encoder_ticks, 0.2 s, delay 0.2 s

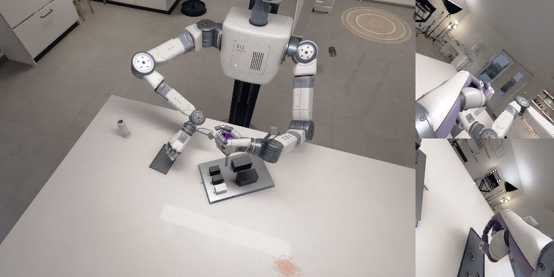R joints 87 37 -126 113 10 -86 101, 573 -224 821, 35 -40 -85, 92 -2 39, 0, tips 18 40 106, 19 54 107, 6 44 66, -10 42 59, -22 41 54. L joints 39 17 -27 92 111 -53 24, 538 -35 1093, -49 -87 3, -86 48 -18, 0, tips 38 -65 101, 20 -36 72, 5 -35 72, -9 -31 71, -24 -34 71. Torso joints 654. Base. Camera 1045 81 1784, -54 -16 -83, -30 95 2
3040,2472,619,3334,2161,1065,3201,0,18,40,106,19,54,107,6,44,66,-10,42,59,-22,41,54,2493,2245,1744,3098,3313,1440,2319,0,38,-65,101,20,-36,72,5,-35,72,-9,-31,71,-24,-34,71,654,0,0,2048

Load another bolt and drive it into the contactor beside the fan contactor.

2994,2509,622,3368,1967,1086,3087,0,18,42,105,19,51,106,6,44,66,-10,42,59,-22,41,54,2508,2224,1730,3075,3300,1448,2314,0,34,-67,101,21,-42,51,5,-41,51,-10,-42,47,-23,-41,45,656,0,0,2048
